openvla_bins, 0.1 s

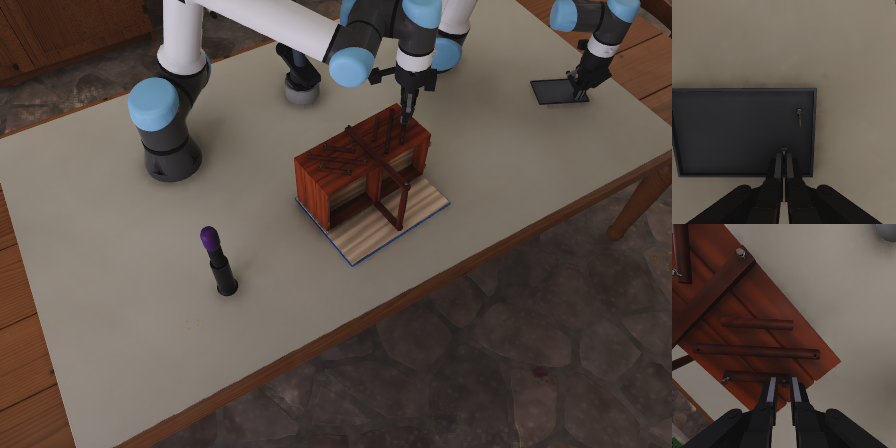R 164 -263 1269, -1 55 83, 11 -83 55, 14. L 703 -383 1561, -1 55 84, 100 -7 5, 2. Camera 1119, 0 -55 -83

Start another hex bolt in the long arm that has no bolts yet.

128 128 128 128 128 128 58 128 128 128 128 128 128 0
